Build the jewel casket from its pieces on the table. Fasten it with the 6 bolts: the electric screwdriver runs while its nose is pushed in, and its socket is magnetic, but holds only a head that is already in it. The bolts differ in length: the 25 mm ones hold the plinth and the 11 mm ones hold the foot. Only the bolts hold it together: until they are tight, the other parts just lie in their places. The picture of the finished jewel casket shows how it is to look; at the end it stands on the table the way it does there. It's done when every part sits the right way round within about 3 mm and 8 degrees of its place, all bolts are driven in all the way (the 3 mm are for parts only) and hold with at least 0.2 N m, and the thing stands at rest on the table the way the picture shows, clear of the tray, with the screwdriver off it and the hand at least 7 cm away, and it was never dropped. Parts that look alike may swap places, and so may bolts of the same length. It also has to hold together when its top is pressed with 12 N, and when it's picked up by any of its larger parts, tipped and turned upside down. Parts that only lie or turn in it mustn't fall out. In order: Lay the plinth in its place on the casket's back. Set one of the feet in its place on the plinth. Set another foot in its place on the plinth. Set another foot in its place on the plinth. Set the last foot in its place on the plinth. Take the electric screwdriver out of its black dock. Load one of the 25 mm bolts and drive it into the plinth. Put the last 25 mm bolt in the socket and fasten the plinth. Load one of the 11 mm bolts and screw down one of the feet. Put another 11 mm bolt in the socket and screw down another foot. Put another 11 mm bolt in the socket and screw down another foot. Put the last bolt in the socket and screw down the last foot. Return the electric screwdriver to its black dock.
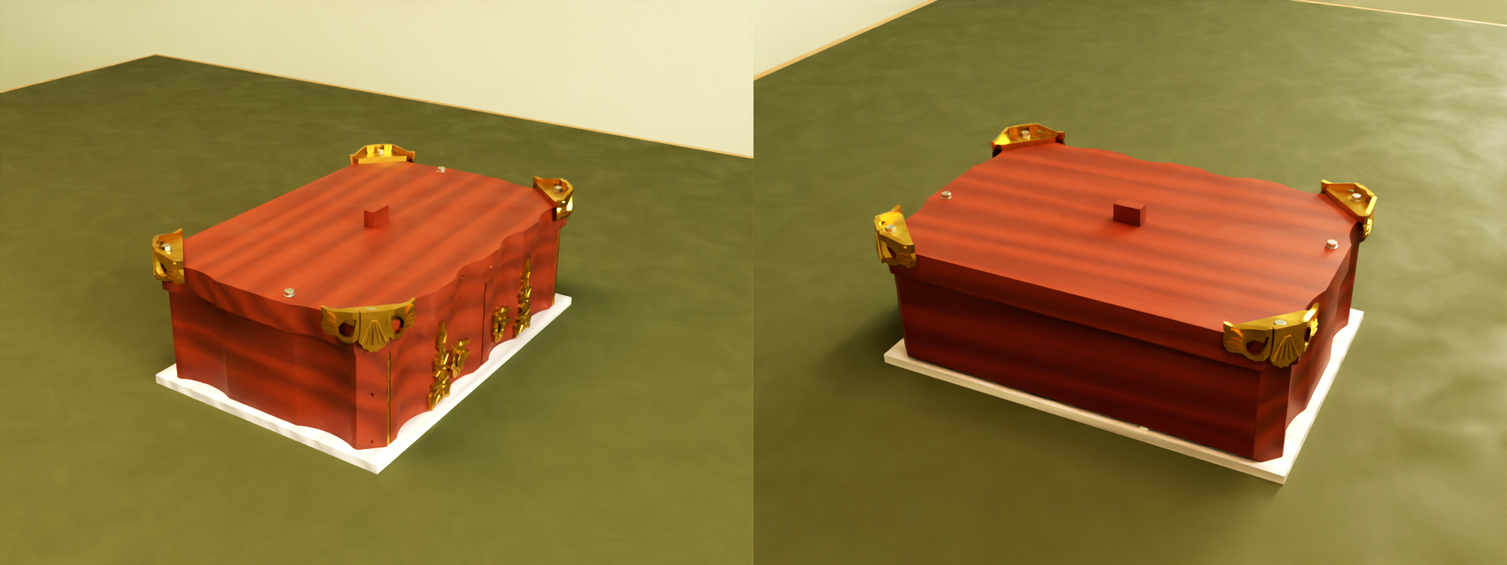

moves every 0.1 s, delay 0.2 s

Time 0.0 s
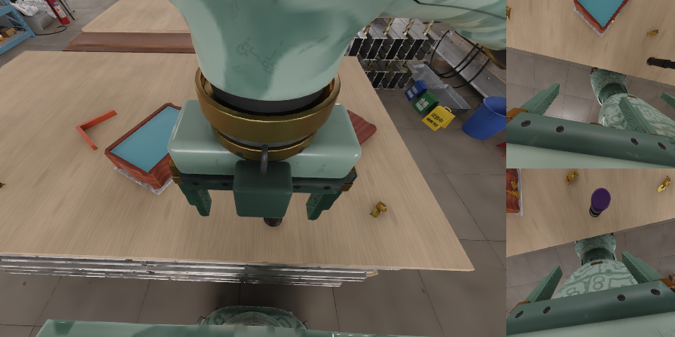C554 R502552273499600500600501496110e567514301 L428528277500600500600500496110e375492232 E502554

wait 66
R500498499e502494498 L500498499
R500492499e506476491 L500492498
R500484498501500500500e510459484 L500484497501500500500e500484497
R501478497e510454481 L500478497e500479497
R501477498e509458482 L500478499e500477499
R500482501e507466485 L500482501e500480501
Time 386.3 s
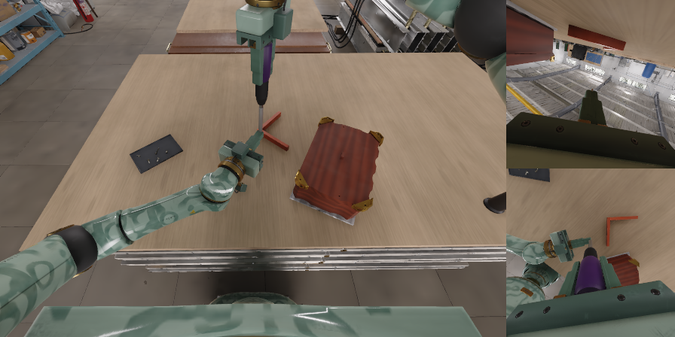C556 R505560350501600500550500586034e561514305 L506603351551500586414499551000e414598270 E500556

L500499499500500500520
hold
hold
hold
hold
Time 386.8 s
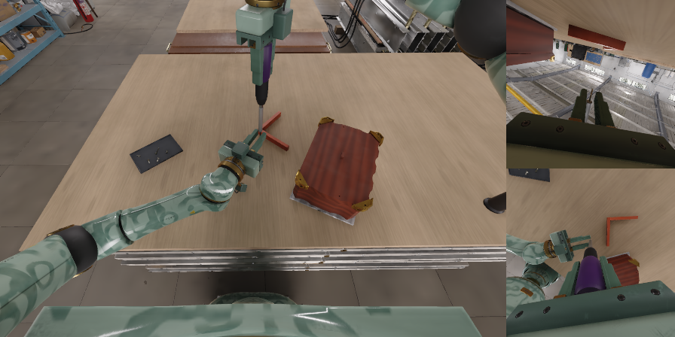C556 R505560350501600500550500586034e561514305 L506603351551500586414500551020e414598270 E500556

hold
hold
hold
hold
hold
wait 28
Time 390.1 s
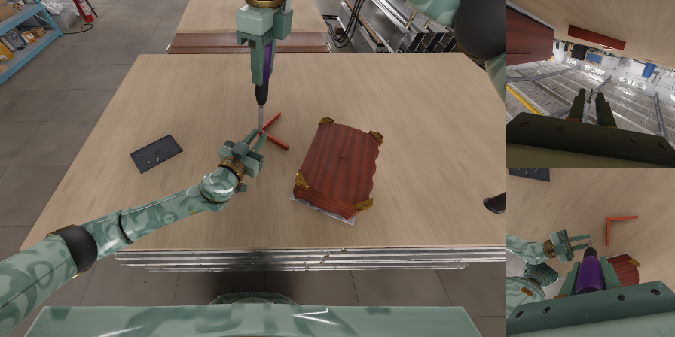C556 R505560350501600500550500586034e561514305 L506603351551500586414500551020e414598270 E500556

hold
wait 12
R505494500 L497501494499500499494
R513485503500501500500 L490505484498500498500
R523479505 L484504481491499493500
R532479505500501500500 L481500485480497484500
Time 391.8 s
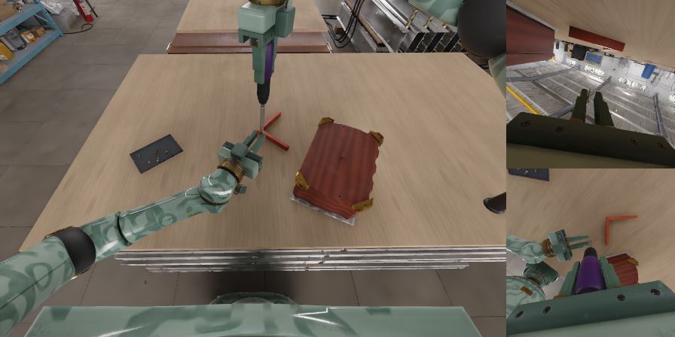C556 R508557350501600500551500586034e562513304 L504604348551501586414502551014e412598267 E500556

R540483506500502500500 L479496493473495479500
R546491507 L477492501470494478500
R548497508500502500500 L475492506470492478503
R549499509 L474493508471491478500
R549499509500502500500 L473496508471489479495
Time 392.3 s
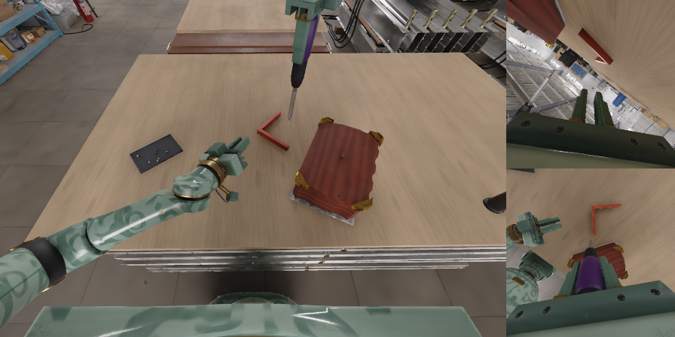C556 R528551354500600500553500585034e574510302 L493603345548522585419549533014e404596264 E500556

R547498509 L472500507471487480500e488487506
R546499509500501499500 L471503507472485480500
R547499509500502499500 L470503507472483481500
R545500508 L469504506472481482500
R540502508500502500500 L469503506473480483500
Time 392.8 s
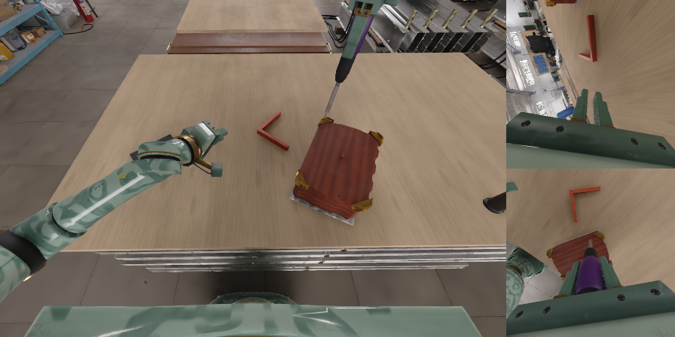C556 R555551359500600499556500583034e588513299 L477603350542549576445581478012e397590266 E500556

R530504506 L468502506474478484500
R517506503 L469501505475477485500
R507506500 L470501505475475487500
R503505499 L470501505476474488500
R501503499 L469500506477473489500
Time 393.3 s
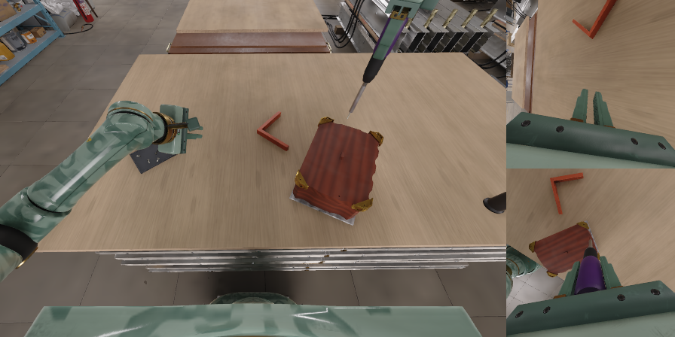C556 R571554363500600499558500582034e595516297 L460604353533572561492566426012e394585269 E500556

R500502499 L467500507477471490500
L467500506478470492500
L468501506480470493500
L468504505481468495500
L469507504481467497500
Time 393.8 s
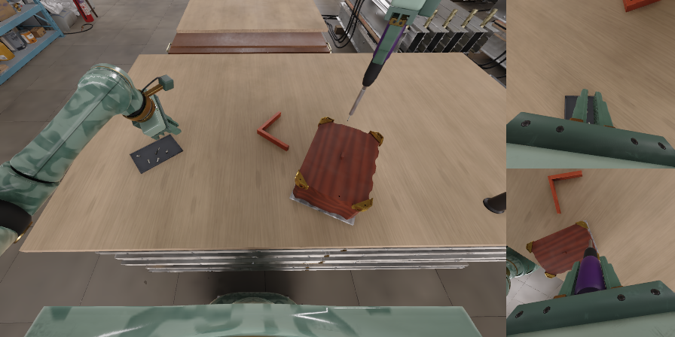C556 R572556363500600499558500582034e596518297 L440605357520591537552522418012e393576278 E500556

L471510504482466499500
L473514504484466500500
R500499499 L474518503485466501500
L475520502485467503500
L483520501488473503500
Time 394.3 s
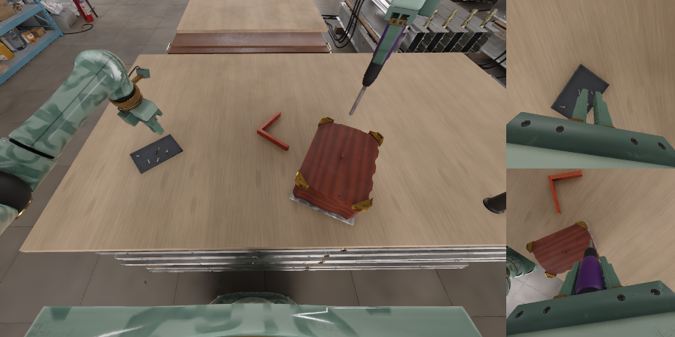C556 R572556363500600499558500582034e596518297 L425612360507599516591500458012e395570284 E500556

L492518499493483502500
L497513498497491502500
L500509499499495501500
L501506499499498501500
L500504499499499501500
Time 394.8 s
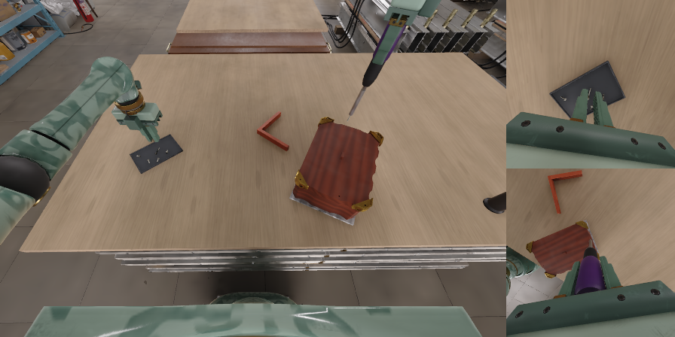C556 R572556363500600499558500582034e596518297 L419622360501600500600500494012e402569289 E500556

L500501499500499500500
hold
hold
hold
hold
hold
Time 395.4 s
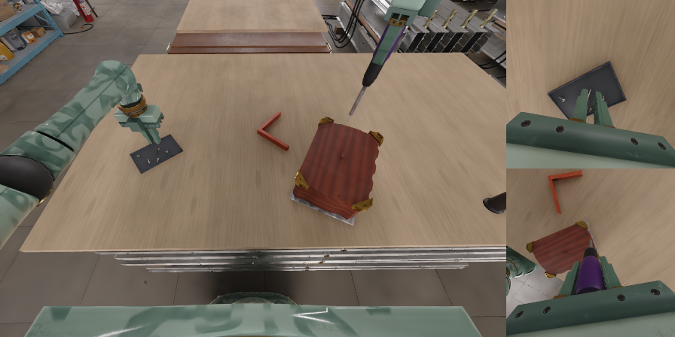C556 R572556363500600499558500582034e596518297 L419623360500600499600500496012e402569289 E500556

hold
hold
hold
hold
hold
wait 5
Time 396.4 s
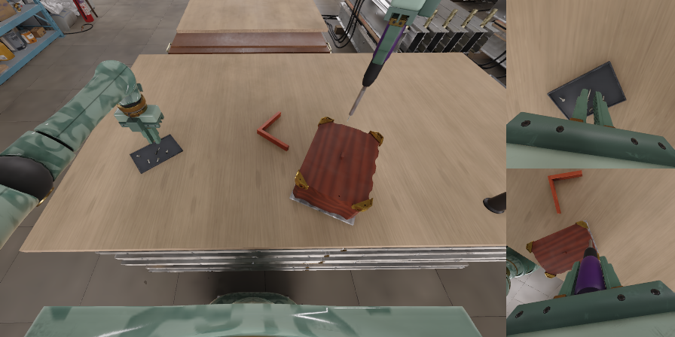C556 R572556363500600499558500582034e596518297 L419623360500600500600500496012e402569289 E500556

hold
hold
hold
hold
hold
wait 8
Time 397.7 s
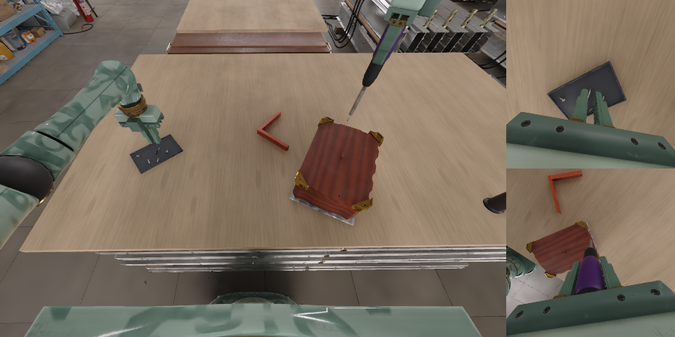C556 R572556363500600499558500582034e596518297 L419623360500600500600500496012e402569289 E500556

hold
hold
hold
hold
hold
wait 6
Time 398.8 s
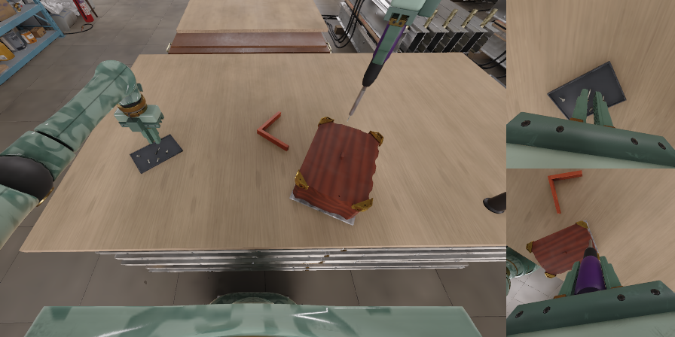C556 R572556363500600499558500582034e596518297 L419623360500600500600500496012e402569289 E500556

hold
R498500498
R497502498
R497503498
R498503497
R498503497
R499503498
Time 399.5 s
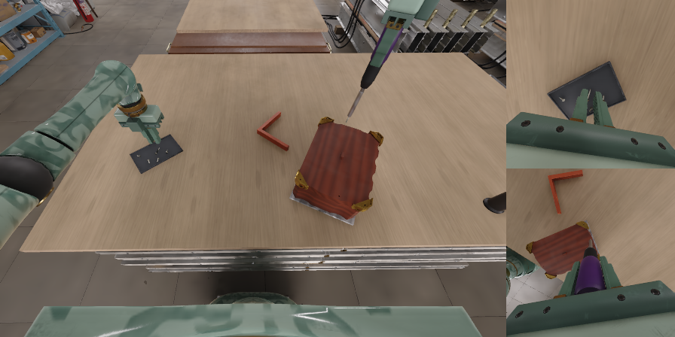C556 R571558362501600499558500582034e597519297 L419623360500600500600500496012e402569289 E500556

R499502499
R500502499
R500501499
R500500499
R500499498
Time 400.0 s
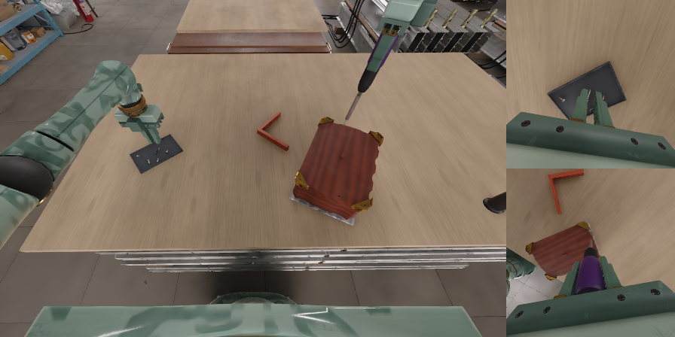C556 R570560362500600499558500582034e597520297 L419623360500600500600500496012e402569289 E500556

R499499498
hold
R499499499
R500500499
hold
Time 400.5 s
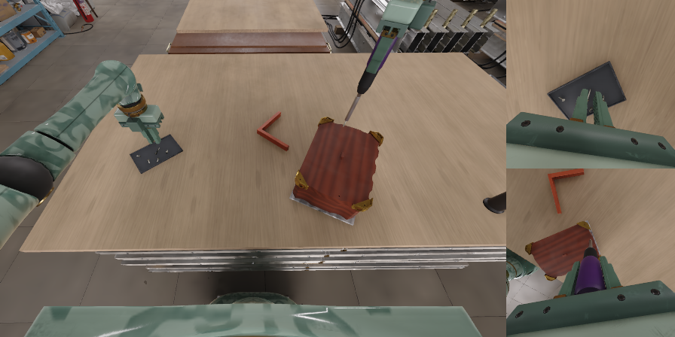C556 R570561362500600499558500582034e597520297 L419623360500600500600500496012e402569289 E500556

R500499499
R500499499
R500499499
hold
R499500499
R499501499
R500498499
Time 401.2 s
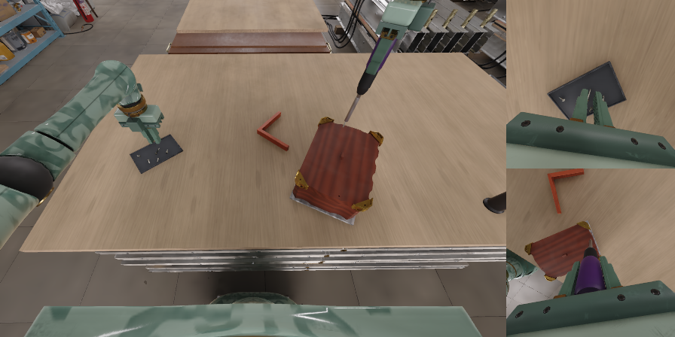C556 R570561362500600499558500582034e598521297 L419623360500600500600500496012e402569289 E500556

hold
hold
hold
hold
hold
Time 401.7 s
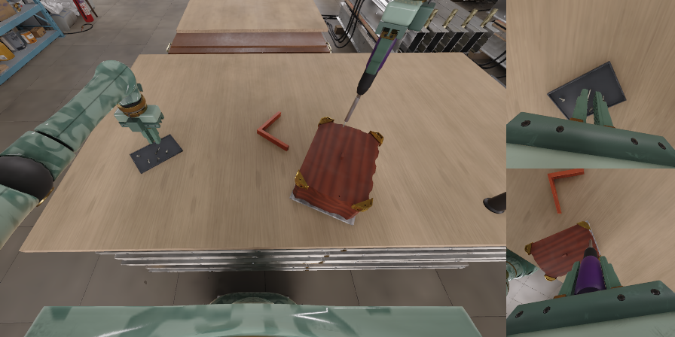C556 R570561362500600499558500582034e598521297 L419623360500600500600500496012e402569289 E500556

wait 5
R500499500
R500500501
R499500500
R498501499
R498500498
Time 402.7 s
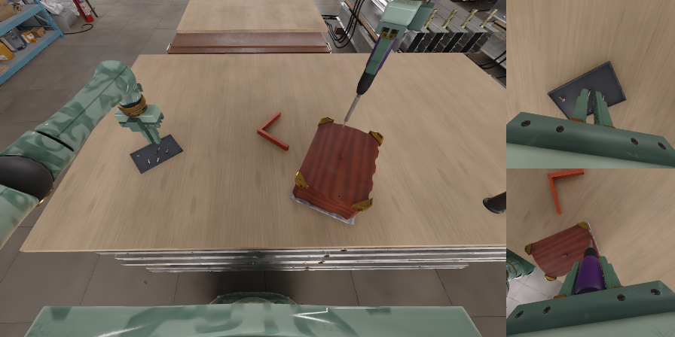C556 R570561362501600499558500582034e597521297 L419623360500600500600500496012e402569290 E500556

R500500497
hold
R502500498
R502499499
R502499500
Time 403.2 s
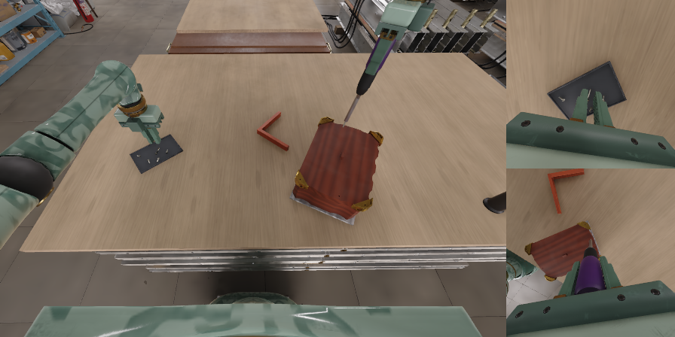C556 R570561361501600500558500582034e598521297 L419623360500600500600500496012e402569290 E500556

R501500501
R500499501
R499499501
R499499501
R498499500
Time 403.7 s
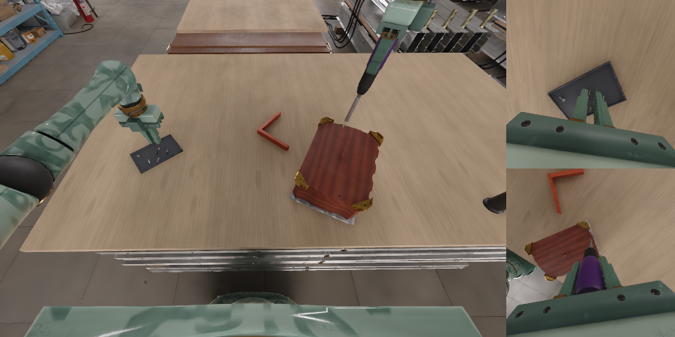C556 R570561362500600499558501582034e597521297 L419623360500600500600500496012e402569289 E500556

R498500499
R499499498
R501499498
hold
hold
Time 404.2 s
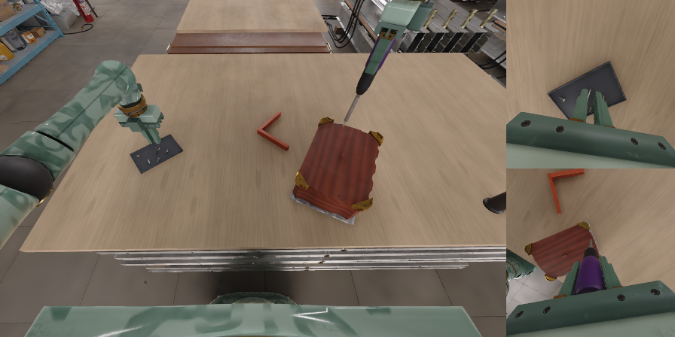C556 R570561362501600499558500582034e597521297 L419623360500600500600500496012e402569289 E500556

hold
hold
Re500505501
hold
hold
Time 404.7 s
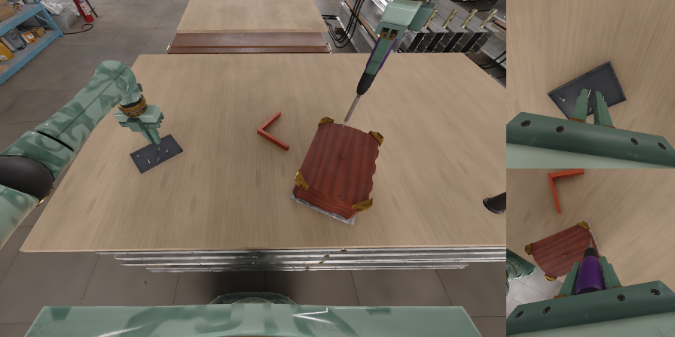C556 R570561362500600499558500582034e597522297 L419623360500600500600500496012e402569289 E500556

hold
R500499498
R500500497
hold
R501500498
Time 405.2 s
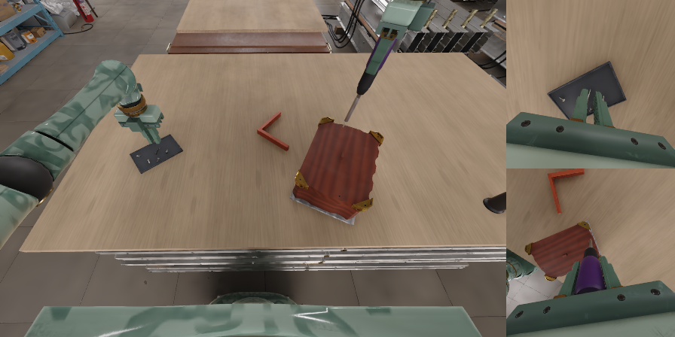C556 R570561361501600500558500582034e598522297 L419623360500600500600500496012e402569289 E500556

R502500500
R502500501
R501499502
R499499502
R498500501
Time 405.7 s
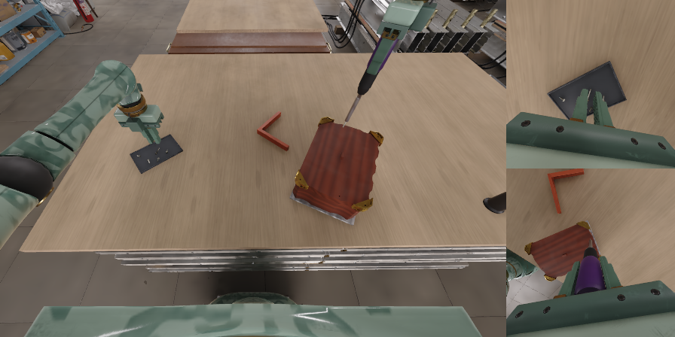C556 R570561362500600499558501582034e598522297 L419623360500600500600500496012e402569289 E500556

R497500500
R497499498
R498499497
R500499496
R501499496
